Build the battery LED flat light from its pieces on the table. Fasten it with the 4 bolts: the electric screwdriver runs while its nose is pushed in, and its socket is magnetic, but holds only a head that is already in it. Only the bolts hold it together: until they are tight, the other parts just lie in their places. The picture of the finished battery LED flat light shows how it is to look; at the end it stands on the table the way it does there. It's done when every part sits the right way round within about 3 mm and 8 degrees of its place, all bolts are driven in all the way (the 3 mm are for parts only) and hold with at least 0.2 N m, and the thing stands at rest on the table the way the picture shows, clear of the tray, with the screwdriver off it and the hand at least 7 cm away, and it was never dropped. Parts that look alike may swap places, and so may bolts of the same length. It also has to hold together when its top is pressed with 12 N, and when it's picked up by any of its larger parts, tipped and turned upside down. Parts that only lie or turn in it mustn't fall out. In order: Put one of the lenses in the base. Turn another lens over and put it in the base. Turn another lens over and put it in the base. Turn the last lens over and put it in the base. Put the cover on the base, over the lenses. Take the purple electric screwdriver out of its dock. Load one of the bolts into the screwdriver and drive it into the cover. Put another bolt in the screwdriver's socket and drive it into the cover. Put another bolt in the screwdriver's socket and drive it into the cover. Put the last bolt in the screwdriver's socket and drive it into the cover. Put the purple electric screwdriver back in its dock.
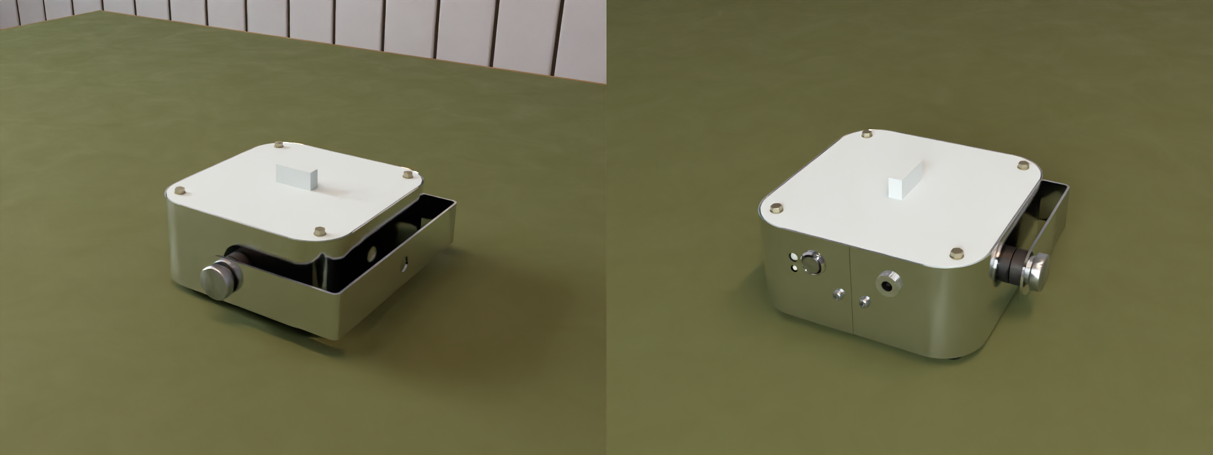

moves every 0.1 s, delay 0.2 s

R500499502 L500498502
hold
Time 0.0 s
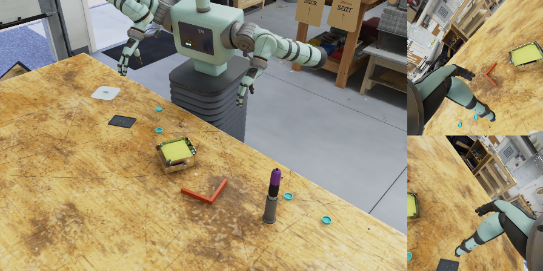C538 R431672577503600503446504416081t513490603i518589604m503589605e397614655 L537681538502600502552498585081t513510603i518411604m503411605e612665590

hold
R499498501
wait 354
B500505500
B500516500
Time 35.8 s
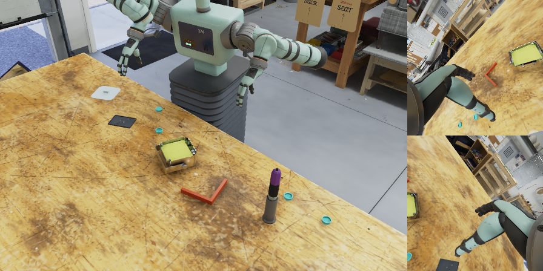C538 R431672577503600503446504416081t513490603i518589604m503589605e397614655 L537681538502600502552498585081t513510603i518411604m503411605e612665590

B500530500
B500543500
B500553500
B500558499
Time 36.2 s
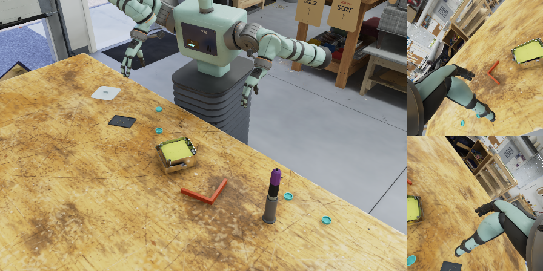C538 R437672573504600502446504416081t513490603i518589604m503589605e403614651 L543680534503600501552498585081t513510603i518411604m503411605e618665586

B500558499
B500554500
B500547500
B500537500
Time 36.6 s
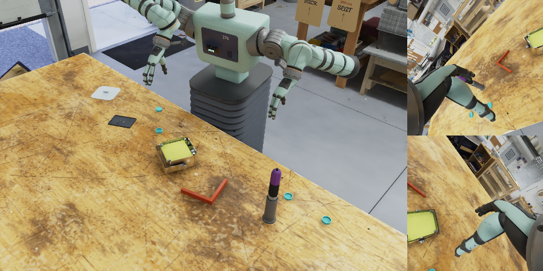C538 R460672557503600503446504416081t513490603i518589604m503589605e423614638 L566681518501600502552498585081t513510603i518411604m503411605e638665572

L497497503 B500524500
hold
hold
hold
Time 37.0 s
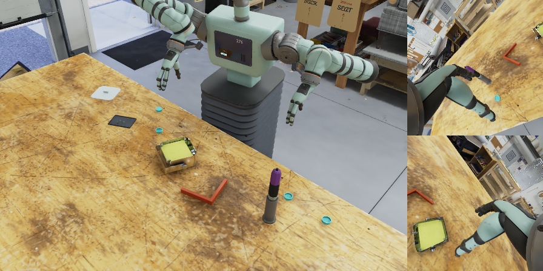C538 R471672549503600503446504416081t513490603i518589604m503589605e436614629 L577681511501600502552498585081t513510603i518411604m503411605e651665562

hold
hold
hold
hold
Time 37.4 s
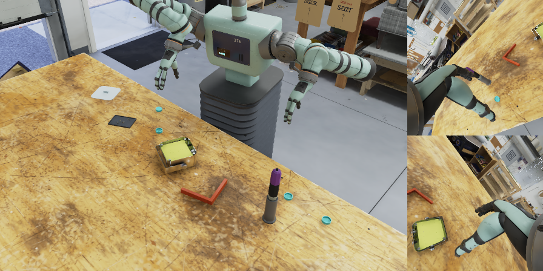C538 R469672551503600503446504416081t513490603i518589604m503589605e436614629 L575681512502600501552498585081t513510603i518411604m503411605e651665562

hold
hold
hold
hold
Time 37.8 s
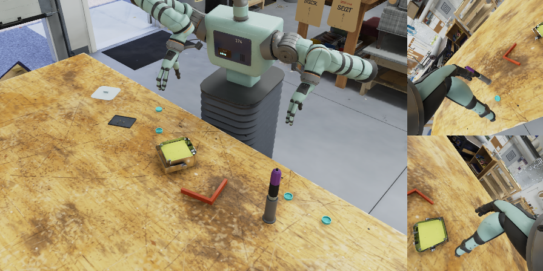C538 R470672550503600503446504416081t513490603i518589604m503589605e437614628 L576681511502600502552498585081t513510603i518411604m503411605e651665562

hold
hold
hold
hold
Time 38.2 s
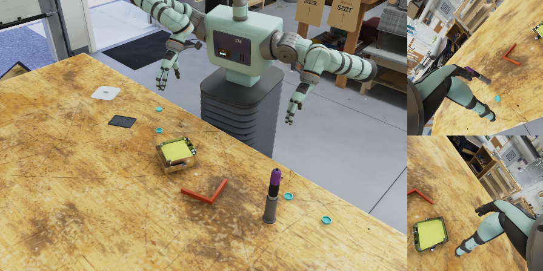C538 R470672550503600503446504416081t513490603i518589604m503589605e437614628 L576681511502600502552498585081t513510603i518411604m503411605e651665562

hold
hold
hold
hold
hold
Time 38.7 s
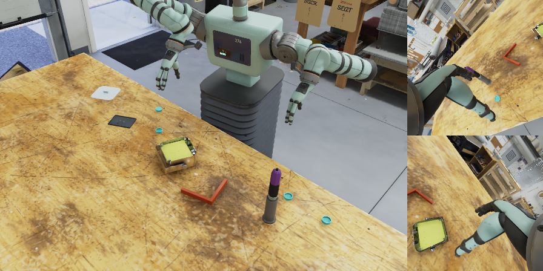C538 R470672550503600503446504416081t513490603i518589604m503589605e437614628 L576681511502600502552498585081t513510603i518411604m503411605e651665562

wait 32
Ri501500500
Rm501500500
Ri502500500m502500500
hold
hold
hold
hold
hold
hold
R501500502500500499500
R503503504501500496500
R505506506503499493500e496505500
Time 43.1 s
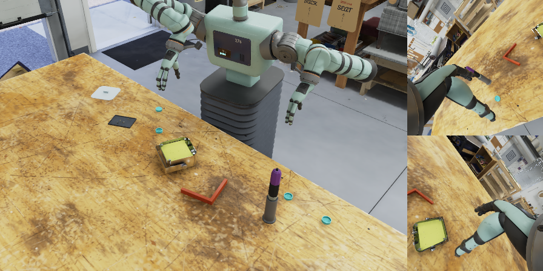C538 R470672550503600503446504416081t513490603i520589604m505589605e437614628 L576681511502600502552498585081t513510603i518411604m503411605e651665562

R508509508504499489500
R512511510505500485500e493508502
R515513512506500481500e492509503
R518512513507500477500e489513504
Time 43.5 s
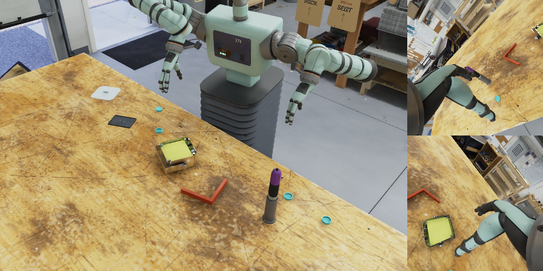C538 R473675552513599506447513416081t513490603i520589604m505589605e435617629 L576681511502600502552498585081t513510603i518411604m503411605e651665562

R522509514507501474500e487515505
R524506515507503470500e486517506
R525500514507505466500e484519508
R525495512508508463500e484522509
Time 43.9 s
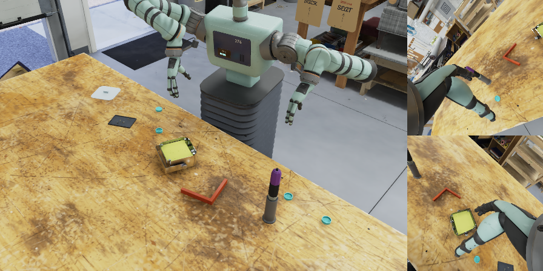C538 R483680557545588515455537419081t513490603i520589604m505589605e430621631 L576681511502600502552498585081t513510603i518411604m503411605e651665562

R522487509508511460500e484523512
R516481503507514457500e483526514 Le499500499
R507473496507518456500e483524516
R496470492509523456500e484524518
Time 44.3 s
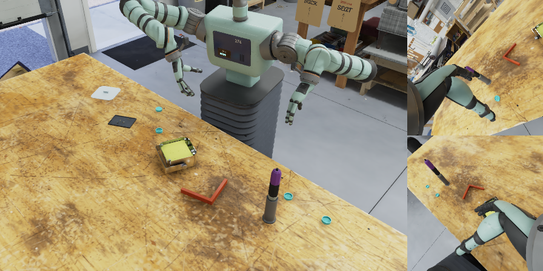C538 R495676561585551514474564428081t513490603i520589604m505589605e424630635 L576681512502600502552498585081t513510603i518411604m503411605e651666562

R483472488510527456500e485526520
R468476482511531456500e486527522
R453484478514534457500e488525524
R440496479517537459500 Le499502498
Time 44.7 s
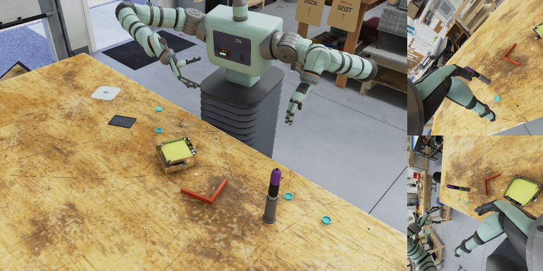C538 R494661556598488484500581441081t513490603i520589604m505589605e417639643 L576681511502600502552498585081t513510603i518411604m503411605e652665563

R431510484520539462500e491523527
R425526491523540464500 Le499502498
R424538502526540466500e495516528
R428555515530538468500e496516528
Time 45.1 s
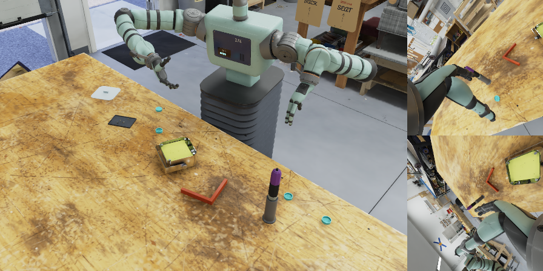C538 R467659545553449432524586454081t513490603i520589604m505589605e413649654 L576681511502600502552498585081t513510603i518411604m503411605e652665563

R436562527533536470500e498511528
R447569540535533472500e499511526
R461569551536530474500e500508526
R475567559537527474500e501506524
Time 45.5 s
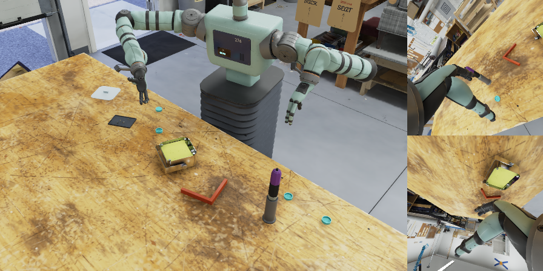C538 R432682549484477404545585472081t513490603i520589604m505589605e411655667 L576681511502600502552498585081t513510603i518411604m503411605e652665563

R488559565536523475500e502502523
R500552568535519476500e503502521
R509541568534515476500e503501519
R516530566532512477500
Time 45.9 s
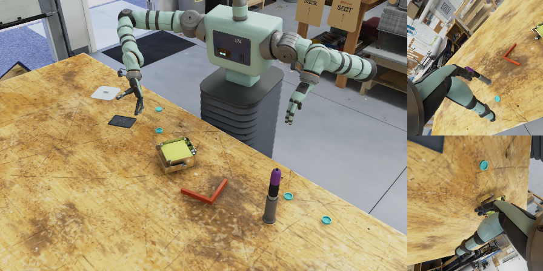C538 R419714575451538422570571491081t513490603i520589604m505589605e412657679 L576681511502600502552498585081t513510603i518411604m503411605e651665562

R521523562529510478500e503500515
R522512555526508479500
R523506549523506480500e503500511
R522499542520504482500 Le501496501
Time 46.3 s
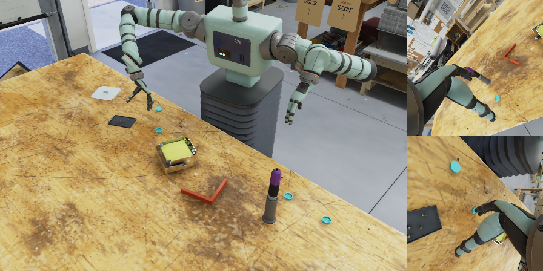C538 R427731605461582459590544502081t513490603i520589604m505589605e414656687 L576681511502600502552498585081t513510603i518411604m503411605e651666562

R521497536517503484500e503500508
R518495530514502487500
R515495523511501489500
R511494516508501491500
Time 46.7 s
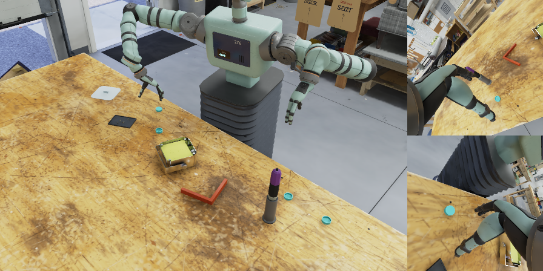C538 R438733625484598488598517504081t513490603i520589604m505589605e416655693 L576681511502600502552498585081t513510603i518411604m503411605e651665562

R507496511505501494500
R504498507503500497500
hold
hold
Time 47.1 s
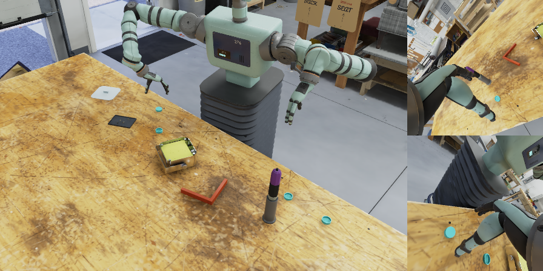C538 R443731633497600500600503504081t513490603i520589604m505589605e417654694 L576681511502600502552498585081t513510603i518411604m503411605e651665562

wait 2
Rt500501500i500499500m500499500
R500499501
R500501501t500503501i500498501
R500505501t500504501i500497501
R500509501t500509502i500494501m500497500
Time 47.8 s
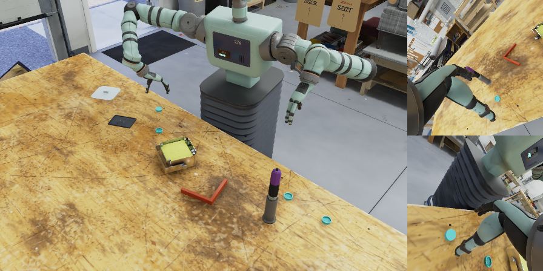C538 R444731634498600501600502504081t513491603i520588604m505589605e417654694 L576681511502600502552498585081t513510603i518411604m503411605e651665562

R500513501t500518503i500490502m500492501
R500515501t501530501i499486502m500486501
R500517501t501528499i499487501m500487500
R500518500t502529494i499485500m500485499
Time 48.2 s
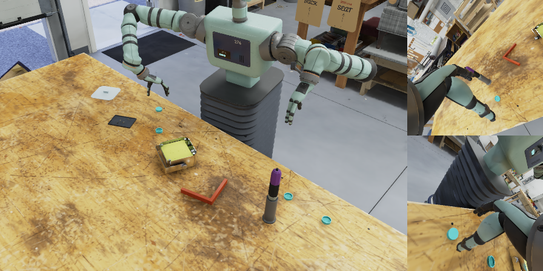C538 R444736634498600501600502504072t513499606i520582606m505586605e416657693 L576681511502600502552498585081t513510603i518411604m503411605e651665562

R500516500t499491498i501497498m500493499
R500513500t499486500i501497499m500494500
R500509501t499482501i501502499m500499500
R501505501
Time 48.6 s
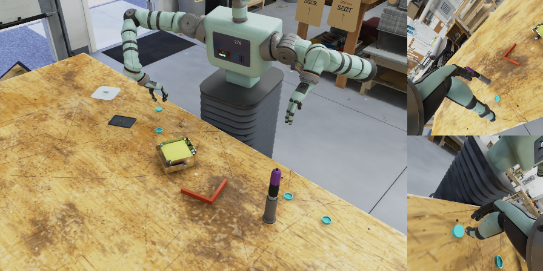C538 R443744634498600501600502504026t514529604i519565607m505569605e415662692 L576681511502600502552498585081t513510603i518411604m503411605e651665562

R501502501t500497500
hold
hold
hold
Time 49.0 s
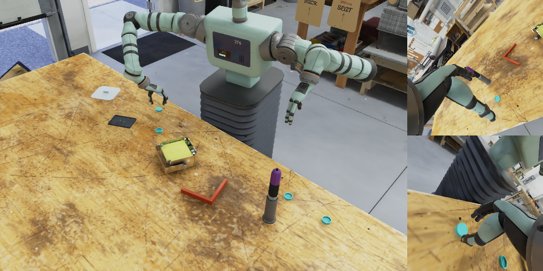C538 R443747634498600501600502504044t513511605i520567606m505568605e415665691 L576681511502600502552498585081t513510603i518411604m503411605e651665562

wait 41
R501502501500500501500
R502507501501500503500
R502510502502500504500
R502512502502500505500
R502511502501500504500
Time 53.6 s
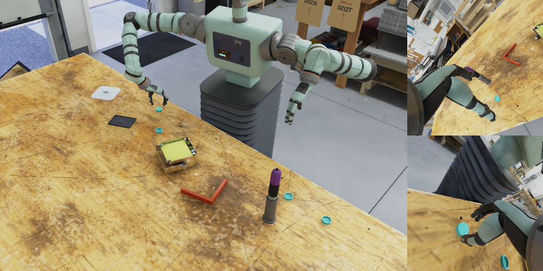C538 R444749634496600502600504504044t513511605i520567606m505568605e415666691 L576681511502600502552498585081t513510603i518411604m503411605e651665562

R501509501
R500506501
R500503501
R500501501
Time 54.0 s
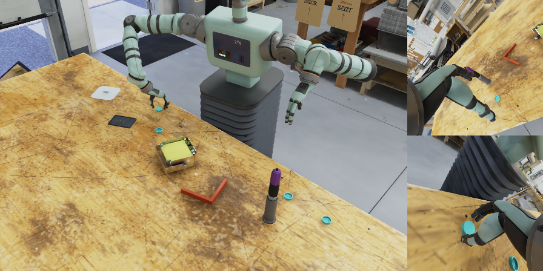C538 R444754634491600504600509504044t513511605i520567606m505568605e415669689 L576681511502600502552498585081t513510603i518411604m503411605e651665562

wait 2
Rt500503500i500497500m500497500
Rt500506500i500495500m500495500
Ri500495500m500495500
Rt500505500i500494500m500495500
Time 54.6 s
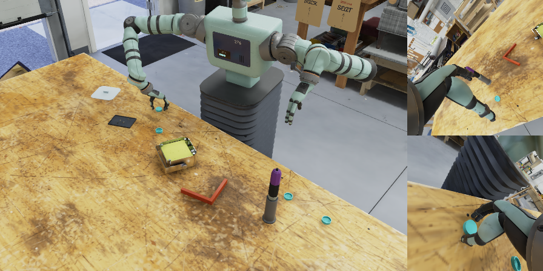C538 R444755634491600504600509504043t513512605i520567606m505567605e415670689 L576681511502600502552498585081t513510603i518411604m503411605e651665562

Rt500504500i500494500m500495500
Rt500504500i500494500m500495500
Rt500505500i500494500m500495500
Rt500501500i500498500m500499500
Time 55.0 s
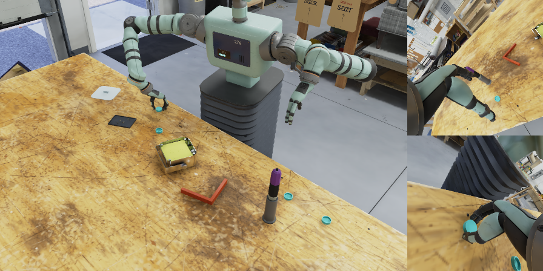C538 R444755634491600504600509504030t513518605i520560606m505561605e415670689 L576681511502600502552498585081t513510603i518411604m503411605e651665562

Rt500506499i500497499m500498499
Rt500510497i499496498m500496498
Rt501512497i499495498m500495498
hold
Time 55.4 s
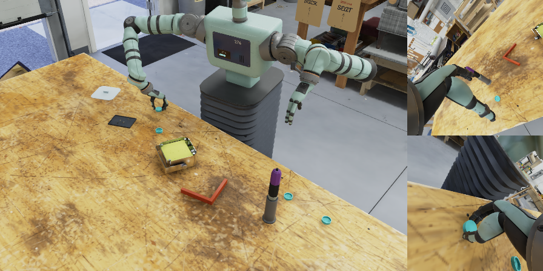C538 R444755634491600504600509504027t513518605i520557606m505559606e415670689 L576681511502600502552498585081t513510603i518411604m503411605e651665562

Rt501512498i499494499m500494499
hold
Rm500494498
hold
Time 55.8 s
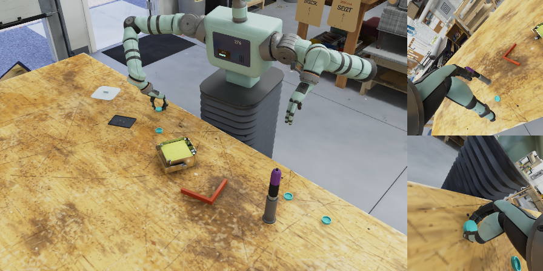C538 R444755634491600504600509504026t513520604i520557605m505559605e415670689 L576681511502600502552498585081t513510603i518411604m503411605e651665562

hold
hold
hold
hold
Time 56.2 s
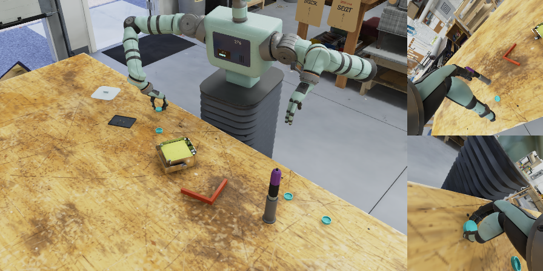C538 R444755634491600504600509504025t513519605i520556605m505559605e415670689 L576681511502600502552498585081t513510603i518411604m503411605e651665562

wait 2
R501497500
R501493500
R500486500
R500477500500501500500
R501473496500503500500t501512497
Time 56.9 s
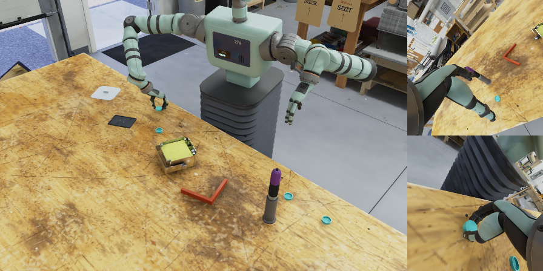C538 R444753634491600504599509504025t513519605i520556605m505558605e415669689 L576681511502600502552498585081t513510603i518411604m503411605e651665562

R503476488500507500500
R504480480500512500500
R505484475499515500500
R506486472499517500500
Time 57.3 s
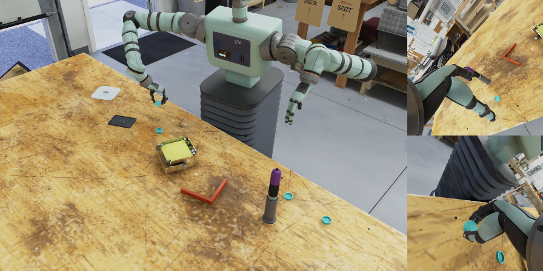C538 R445743630491599505599510497025t513520605i520556605m505559605e415663690 L576681511502600502552498585081t513510603i518411604m503411605e651665562

R507488471499519500500
R507489473499519500500
R507490476498518500500
R507492478498518500500
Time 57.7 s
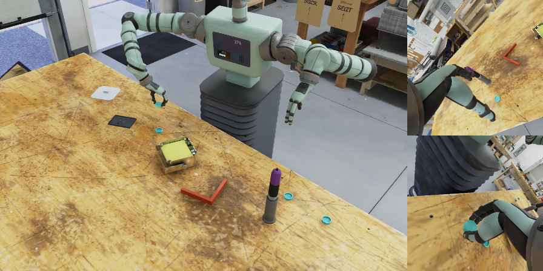C538 R447738618492599506595510470025t513520605i520556605m505559605e414664686 L576681511502600502552498585081t513510603i518411604m503411605e651665562

R506493481498519500500e498498492
R506493482498519500500 Le500500500
R505494481499518500500
R505494481499518500500
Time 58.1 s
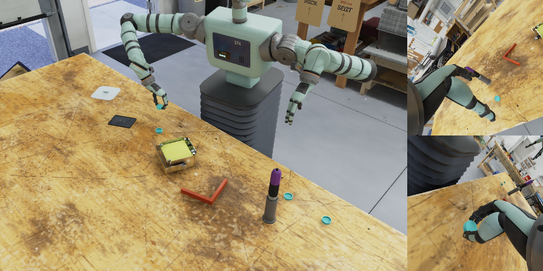C538 R450735608493600507583509445025t513520605i520556605m505559605e413664683 L576681511502600502552498585081t513510603i518411604m503411605e651666562

R506496482499518500500
R506495481498518501500
R506496480498519501500
R505497480499519500500
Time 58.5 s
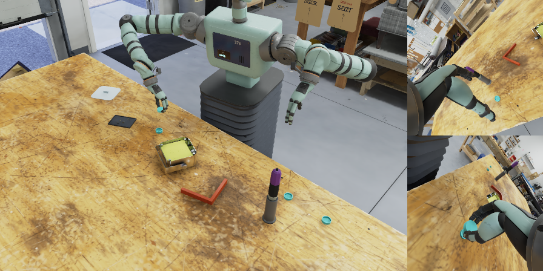C538 R452733599495600508565509424025t513520605i520556605m505559605e412664678 L576681511502600502552498585081t513510603i518411604m503411605e651665562

R505498480499518500500
R506499480499519500500
R505499481498519501500
R505499481498518501500
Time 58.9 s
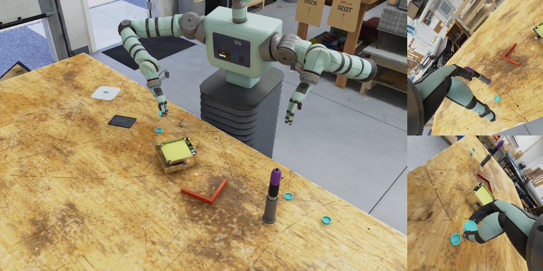C538 R455732590497600508541508409025t513520605i520556605m505559605e411668672 L576681511502600502552498585081t513510603i518411604m503411605e651665562

R506499482499518500500
R506499482499519501500
R505500481499519501500
R505500480499518500500
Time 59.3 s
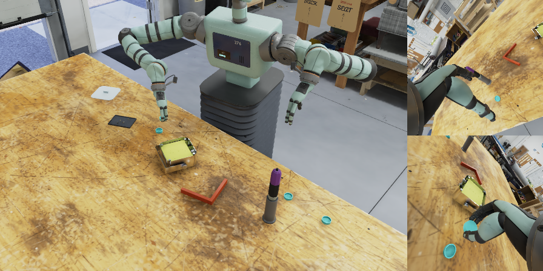C538 R457732581498600507514507401025t513520605i520556605m505559605e412675663 L576681511502600502552498585081t513510603i518411604m503411605e651665562

R504501480499518500500t500511497
R504501479499519501500
R505500480498519501500
R505499480498518501500
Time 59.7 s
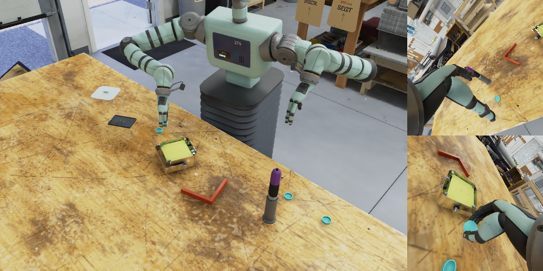C538 R459733571500600506486506401025t513520604i520556605m505559605e415681652 L576681511502600502552498585081t513510603i518411604m503411605e651665562

R505497479499518501500
R506497478499518501500
R507497475499518500500
R507497474499519500500
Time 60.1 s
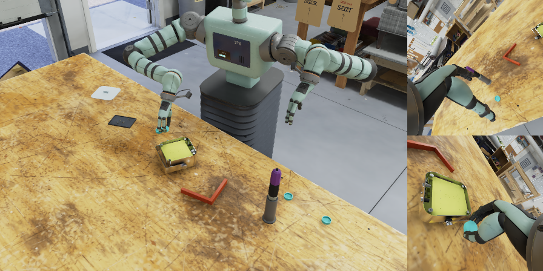C538 R461733561500600504458504409025t513520604i520556605m505559605e420685639 L576681511502600502552498585081t513510603i518411604m503411605e651665562

R508496473499518501500
R507497474499516501500
R505501479499514501500
R504507486499510500500
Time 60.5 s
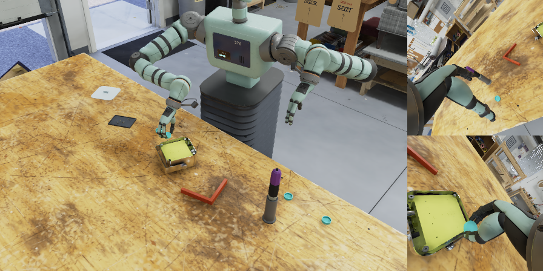C538 R464732548501600504435503424025t513520604i520556605m505559605e429686624 L576681511502600502552498585081t513510603i518411604m503411605e651665562

R502513494499505500500
R500515499m500494498
R500512501
R500507502t501511498
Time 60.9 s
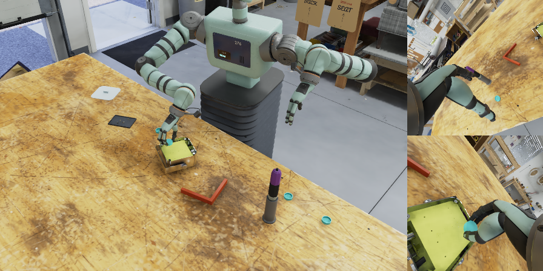C538 R466737542501600503426503433025t513520604i520556605m505559605e437688617 L576681511502600502552498585081t513510603i518411604m503411605e651665562

R500502502
hold
hold
hold
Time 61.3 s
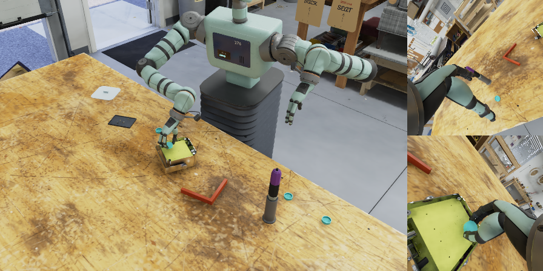C538 R466740542501600503426502433025t513520604i520556605m505559605e437690617 L576681511502600502552498585081t513510603i518411604m503411605e651665562

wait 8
Ri500495499
hold
hold
R500499502
R501501502499500499500
R501504503498500499500
R500505503498500499500
R500505503
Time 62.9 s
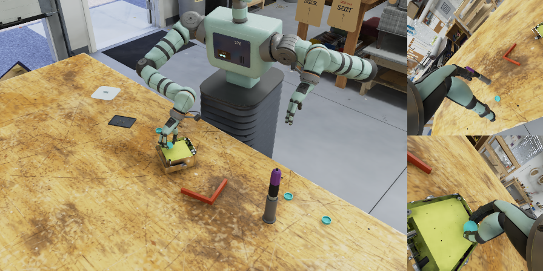C538 R466740543502600502426503432025t513520604i521555605m505559605e437691617 L576681511502600502552498585081t513510603i518411604m503411605e651665562

R500503503499501499500
R500502502
hold
R500499501500498500500
